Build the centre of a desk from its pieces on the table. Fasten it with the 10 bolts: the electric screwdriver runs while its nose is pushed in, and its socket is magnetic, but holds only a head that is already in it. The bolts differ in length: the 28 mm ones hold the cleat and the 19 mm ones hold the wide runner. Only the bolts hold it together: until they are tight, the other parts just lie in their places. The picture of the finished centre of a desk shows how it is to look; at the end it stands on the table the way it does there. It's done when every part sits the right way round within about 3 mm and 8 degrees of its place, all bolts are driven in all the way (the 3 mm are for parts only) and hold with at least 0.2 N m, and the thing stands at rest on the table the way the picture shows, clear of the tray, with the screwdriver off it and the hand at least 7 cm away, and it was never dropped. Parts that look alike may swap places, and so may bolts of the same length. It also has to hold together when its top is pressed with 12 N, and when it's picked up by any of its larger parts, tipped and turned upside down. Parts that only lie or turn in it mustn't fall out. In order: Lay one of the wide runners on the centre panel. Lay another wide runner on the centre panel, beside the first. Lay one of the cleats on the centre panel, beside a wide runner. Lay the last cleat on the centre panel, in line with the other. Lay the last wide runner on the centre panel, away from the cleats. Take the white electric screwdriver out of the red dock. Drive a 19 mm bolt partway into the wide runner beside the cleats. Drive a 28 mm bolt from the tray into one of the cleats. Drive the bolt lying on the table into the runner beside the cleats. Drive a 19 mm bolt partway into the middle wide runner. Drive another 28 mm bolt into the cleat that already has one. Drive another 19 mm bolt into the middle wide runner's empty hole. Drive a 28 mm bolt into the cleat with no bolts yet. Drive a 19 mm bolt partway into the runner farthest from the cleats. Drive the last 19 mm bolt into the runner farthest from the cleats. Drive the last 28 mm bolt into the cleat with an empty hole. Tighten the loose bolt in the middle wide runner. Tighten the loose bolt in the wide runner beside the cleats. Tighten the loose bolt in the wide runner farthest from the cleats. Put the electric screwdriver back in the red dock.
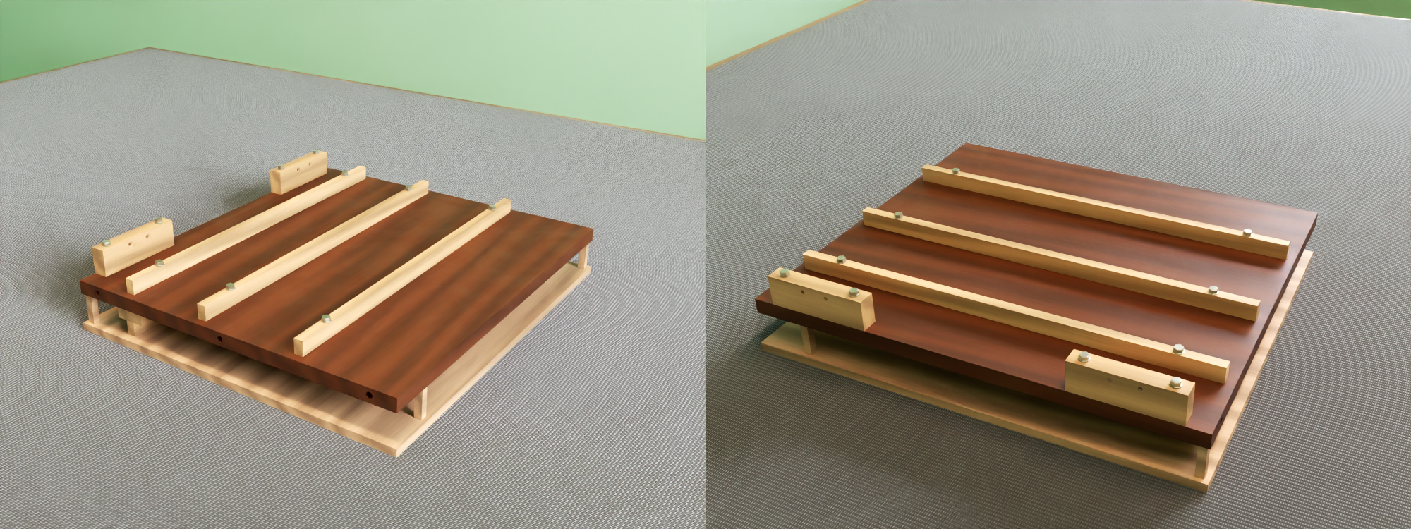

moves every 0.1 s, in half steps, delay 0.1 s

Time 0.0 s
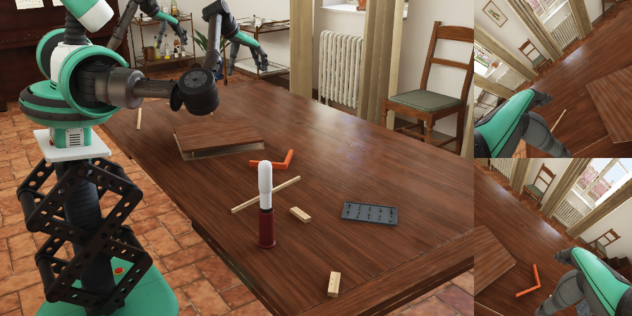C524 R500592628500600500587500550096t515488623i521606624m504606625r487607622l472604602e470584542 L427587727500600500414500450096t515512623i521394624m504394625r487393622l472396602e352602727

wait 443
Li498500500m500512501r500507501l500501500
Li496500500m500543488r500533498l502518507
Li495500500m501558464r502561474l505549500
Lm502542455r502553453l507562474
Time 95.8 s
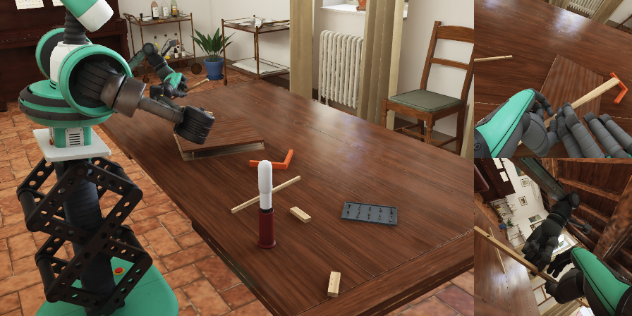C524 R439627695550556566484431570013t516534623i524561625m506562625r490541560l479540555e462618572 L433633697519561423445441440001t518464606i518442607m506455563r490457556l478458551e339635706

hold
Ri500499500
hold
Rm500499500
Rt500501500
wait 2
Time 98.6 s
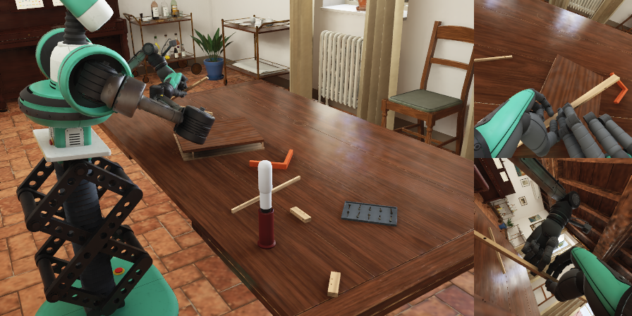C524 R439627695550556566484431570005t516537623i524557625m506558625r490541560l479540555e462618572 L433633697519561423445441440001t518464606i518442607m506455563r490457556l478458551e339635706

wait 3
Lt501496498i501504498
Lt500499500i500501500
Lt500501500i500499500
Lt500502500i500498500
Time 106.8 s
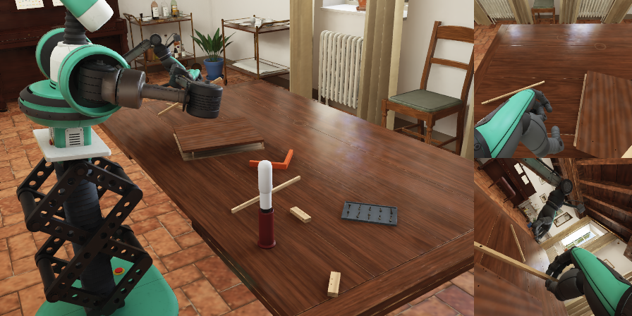C524 R452628692530581550488451587005t516537624i524556625m506558625r490541560l479540555e470598568 L431634735511584446444460427018t517476607i517431608m506456574r490460566l479461560e339621718

R544510495473490522500 L504514595533502503500
R546516495473490522500 L507514594533504503500
R547524498473490522500e498446525 L506514596532504505500
R550530503475492523500 L504514597532504505500
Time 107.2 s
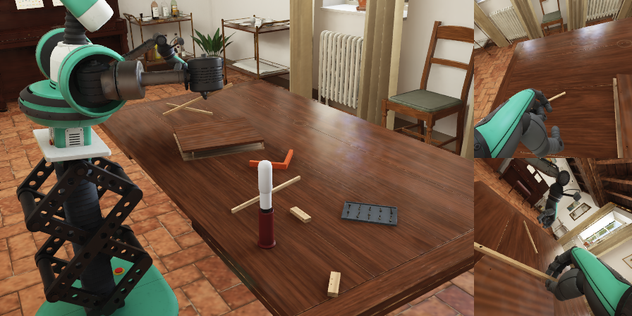C524 R461631691514593534487467594004t516537624i524556625m506558625r490541560l479540555e472580569 L432638756506594466443475421018t517476607i517431608m506456574r490460566l479461560e341617721

R549542507477490524500t501503500 L501516594533504503500
R547546506477488522500 L498518589533504503500
R541544504480488520500 L500520585530504504500
R535536504483492517500m500498500 L502516577527502503500
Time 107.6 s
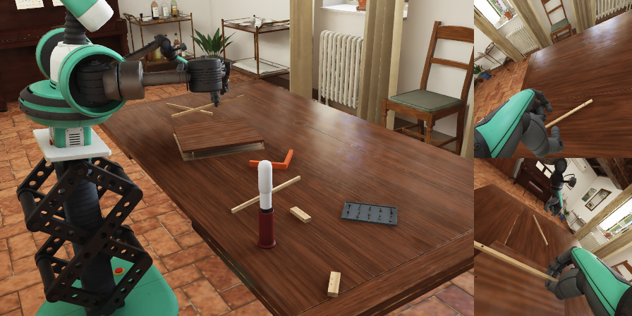C524 R471640691497598518485482597004t516538624i524556625m506558625r490541560l479540555e471583576 L431642777502599488441491419018t517476607i517431608m506456574r490460566l479461560e344614723

R526526505487494512500t501504499 L501512556519502500500
R516518503491496507500 L501506534513502500500
Ri499497499m500498499 L501502515
R501502498499500502500
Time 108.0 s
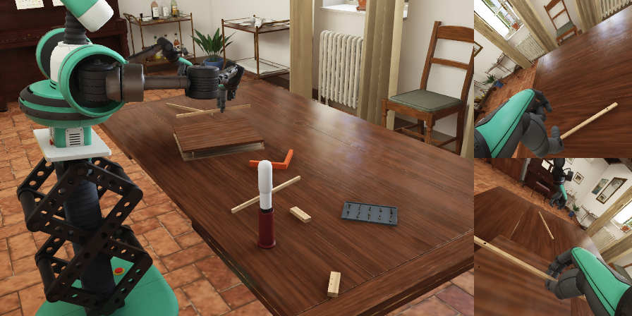C524 R476645692488599509482489598004t516538624i524556625m506557625r490541560l479540555e469589584 L431644788500600499440499420018t517476607i517431608m506456574r490460566l479461560e348613723

hold
L500500500
Rt500504499i500498500
hold
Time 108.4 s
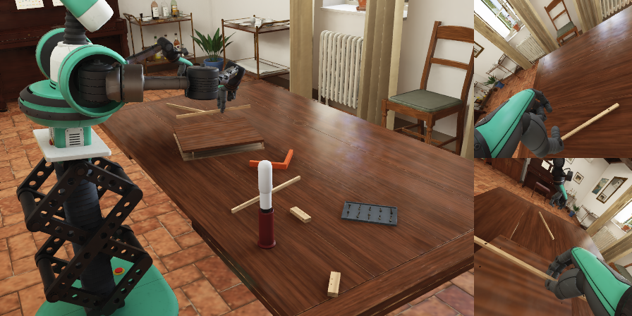C524 R476646692487599509482489598004t516538624i523556625m506557625r490541560l479540555e468590584 L431644789500600500440500420018t517476607i517431608m506456574r490460566l479461560e348613723

Re501510498 L501500498
R501510498e495564496 L501514498e505520498
R501530498e488620498 L500530500e511546493
R503540499e481640506 L502540501e515562493
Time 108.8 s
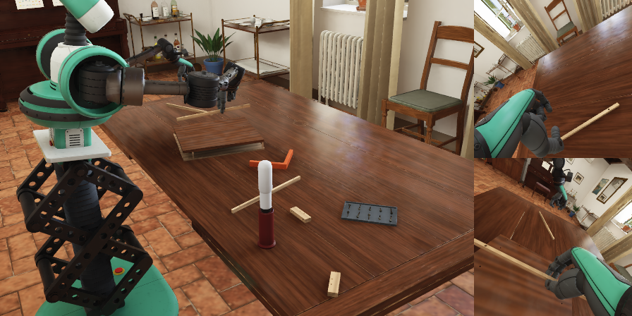C524 R476647692487599509482489598004t516538625i524556626m506557625r490541560l479540555e468595584 L431646789500600500440500420018t517476607i517431608m506456574r490460566l479461560e348614723

R504532499m500499500e476622513 L502530501e515558495
R503510499e473586516 L500508500e513538494
hold
R496492499e491512507
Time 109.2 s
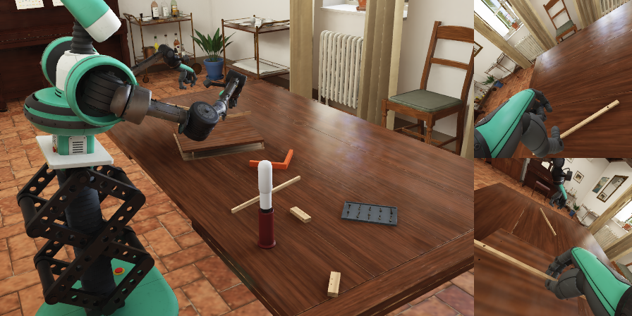C524 R477653692487599509482489598004t516538624i524556626m506557626r490541560l479540555e463620586 L432651789500600499440500420018t517476607i517431608m506456574r490460566l479461560e351626721

hold
hold
hold
hold
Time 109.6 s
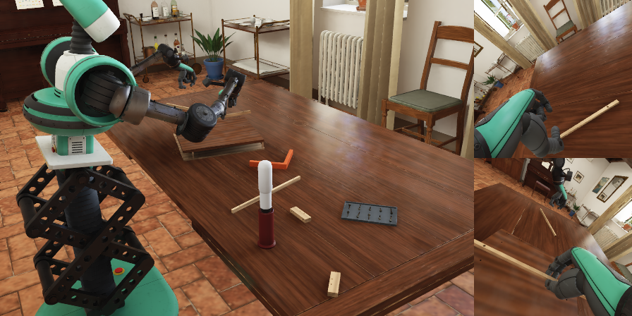C524 R476652691487599509482489598004t516538624i524556626m506557626r490541560l479540555e462622587 L432651789500600500440500420018t517476607i517431608m506456574r490460566l479461560e351626721

hold
hold
hold
hold
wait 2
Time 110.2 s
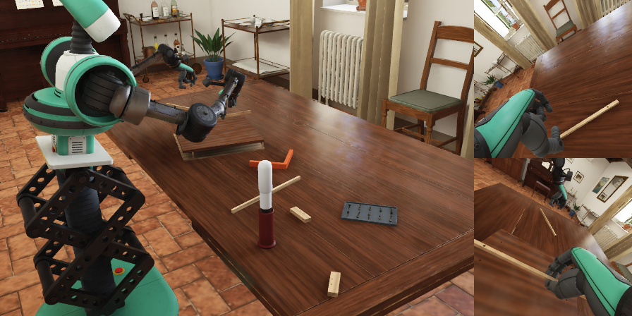C524 R476652691487599509482489598004t516538624i524556626m506557626r490541560l479540555e462622587 L432651789500600500440500420018t517476607i517431608m506456574r490460566l479461560e351626721

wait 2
R500502500
R503506499
R503512499
R502520501
R499526502
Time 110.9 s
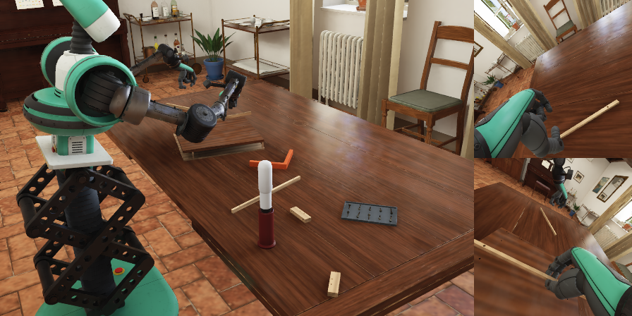C524 R477654691487599509482489598004t516538624i524556626m506557626r490541560l479540555e462622587 L432651789500600500440500420018t517476607i517431608m506456574r490460566l479461560e351626721

R500528500
R501524498
R501518498
R501512498
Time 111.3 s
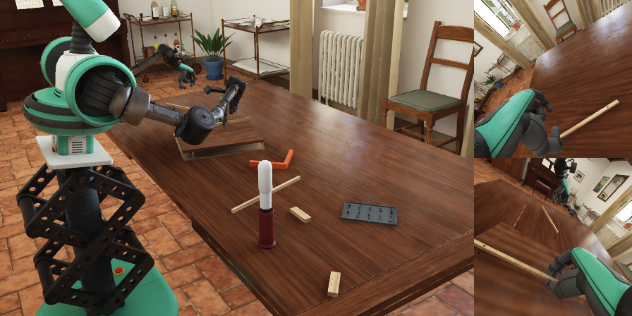C524 R477659691487599509482489598004t516538624i524556626m506557626r490541560l479540555e461624587 L432651789500600500440500420018t517476607i517431608m506456574r490460566l479461560e351626721

hold
R500502500
hold
hold
hold
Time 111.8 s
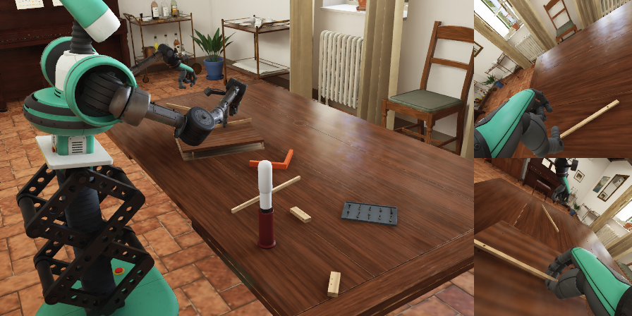C524 R477661691487599509482489598004t516538624i524556626m506557626r490541560l479540555e460625587 L432651789500600500440500420018t517476607i517431608m506456574r490460566l479461560e351626721

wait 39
R501502498497498501500
R499504497495496502500
R496506499492496506500
R496508499490496505500
R496504499492496506500
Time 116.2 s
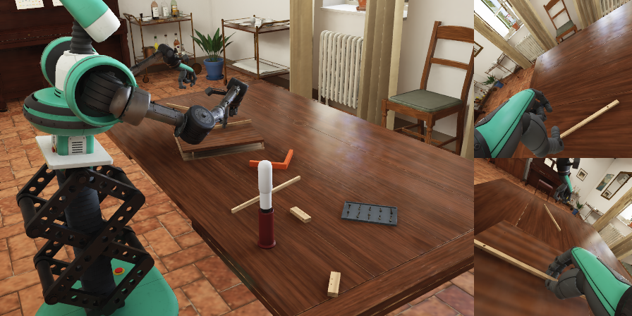C524 R477662691485599505480492598004t516538624i524556626m506557626r490541560l479540555e460624589 L432651789500600500440500420018t517476607i517431608m506456574r490460566l479461560e351626721

R499502497494498504500
hold
hold
hold
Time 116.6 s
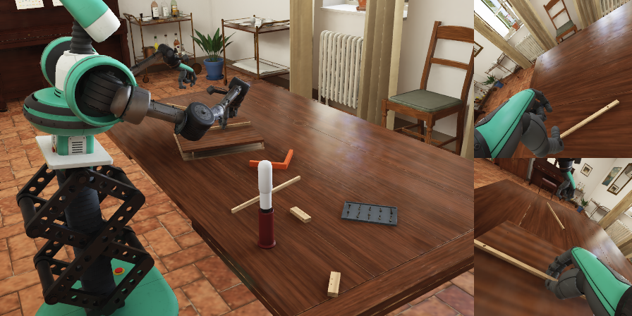C524 R476663690482598500479496598004t516538624i524556626m506557626r490541560l479540555e460622591 L432651789500600500440500420018t517476607i517431608m506456574r490460566l479461560e351626721

Rt500505498
hold
hold
Rt500504499
Rm500498499
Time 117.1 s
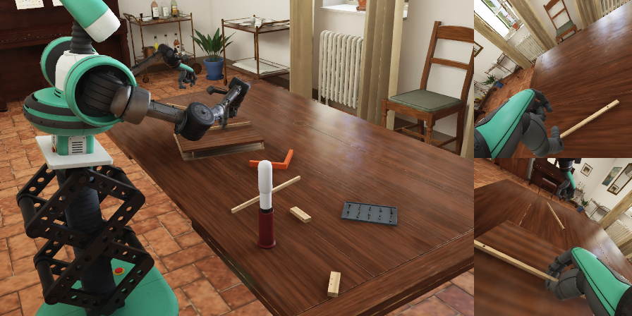C524 R476663691482598500479496598004t516538624i524556626m506557626r490541560l479540555e460622591 L432651789500600500440500420018t517476607i517431608m506456574r490460566l479461560e351626721

hold
hold
hold
hold
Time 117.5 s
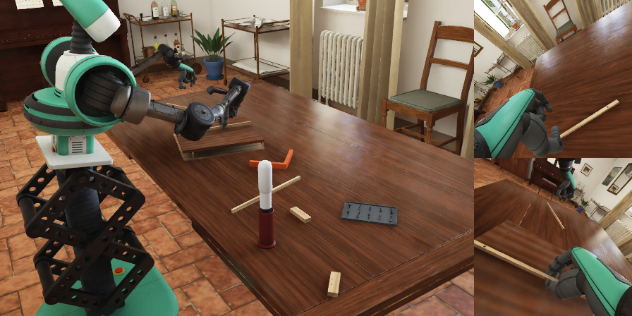C524 R476663690482598500479496598004t516538624i524556626m506557625r490541560l479540555e460622591 L432651789500600500440500420018t517476607i517431608m506456574r490460566l479461560e351626721

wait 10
R498500499
R497502501501500503500
R497506501
R497508501501500503500
R500500500500500500500
R501498498500500500500
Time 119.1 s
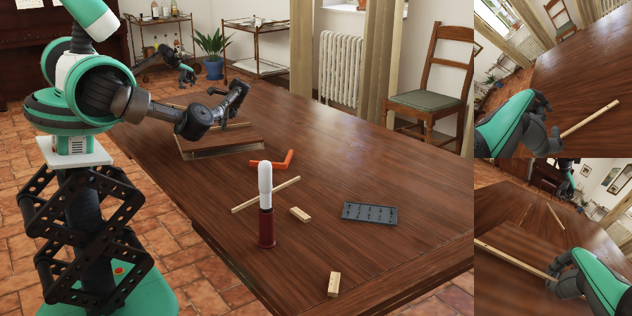C524 R476663691481598501479495598004t516538624i524556626m506556625r490541560l479540555e460623591 L432651789500600500440500420018t517476607i517431608m506456574r490460566l479461560e351626721

Rm500499500
hold
hold
hold
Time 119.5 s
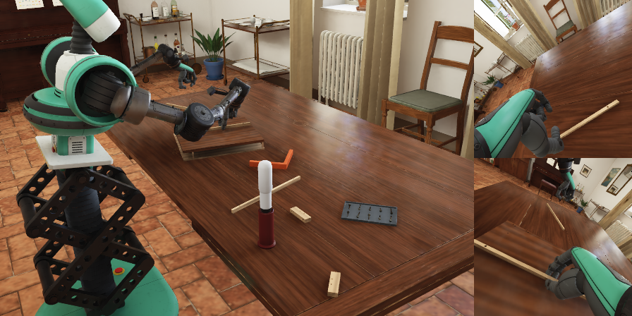C524 R476663691481598501479495598004t516538624i524556626m506557625r490541560l479540555e460623591 L432651789500600500440500420018t517476607i517431608m506456574r490460566l479461560e351626721

hold
R498500499499500502500t500504499
Rt500501500i500499500m500499500
Rt500499500i500501500m500501500
Rt500499500m500502500
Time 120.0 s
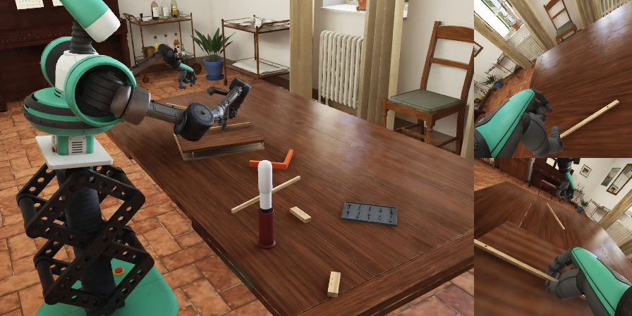C524 R476663691480598501479495598005t516537625i524556626m506557625r490541560l479540555e460623591 L432651789500600500440500420018t517476607i517431608m506456574r490460566l479461560e351626721

Rt500498500i500502500m500503500
Rt500498500i500503500m500503500
Rt500495500i500506500m500506500r500500501
Rt500493500i500508500m500508500r500500502l500500502
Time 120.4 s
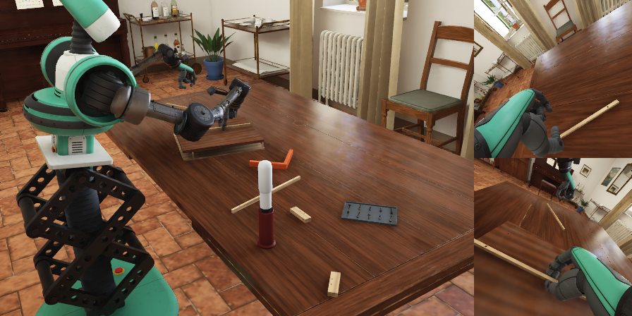C524 R476663691480598501479495598010t516535625i524559626m506560625r490541560l479540555e460623591 L432651789500600500440500420018t517476607i517431608m506456574r490460566l479461560e351626721

Ri500506500r500499503l500499503
Rt499496500m500502501r500499503
Rt499497500r500499503l501499502
Rt499497500m500499500r500500502
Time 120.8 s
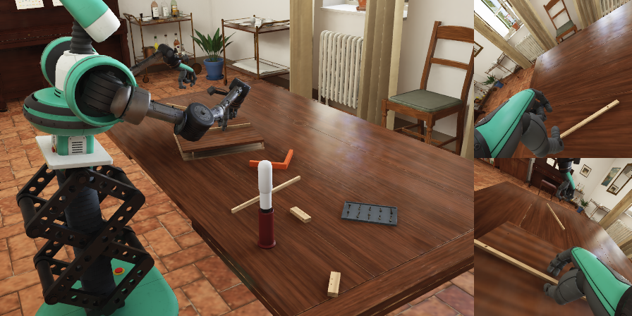C524 R476663691480598501479495598022t515529624i524566626m507566626r490540564l478539558e460623591 L432651789500600500440500420018t517476607i517431608m506456574r490460566l479461560e351626721

R500498500t500499500l500500501
R500494500r500500501l500500501
R500484500t500501500
R500472500
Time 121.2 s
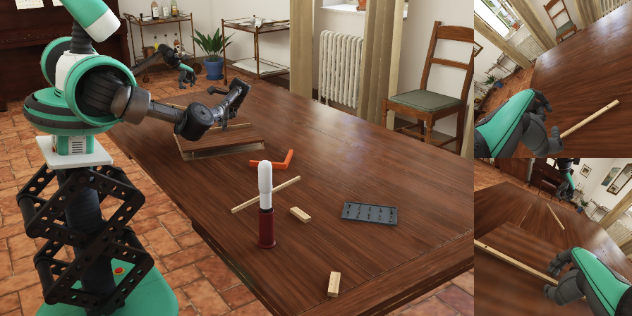C524 R476663691480598501479495598024t515527624i524566626m506565625r490540566l479539559e460623591 L432651789500600500440500420018t517476607i517431608m506456574r490460566l479461560e351626721

R500462500
R498466499
R498474499
R498486499
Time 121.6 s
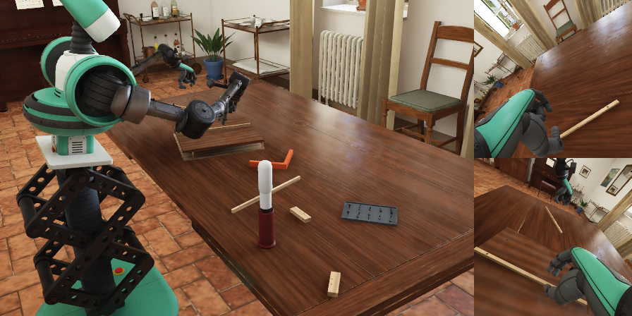C524 R476656691480598501479495598023t515528624i524566626m506565625r490540566l479539560e461621591 L432651789500600500440500420018t517476607i517431608m506456574r490460566l479461560e351626721

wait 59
Li500499502m500500501
Lt501505507i499492510m499500510
Lt502517516i501479517m498489533
Lt501528516i502473514m499459547
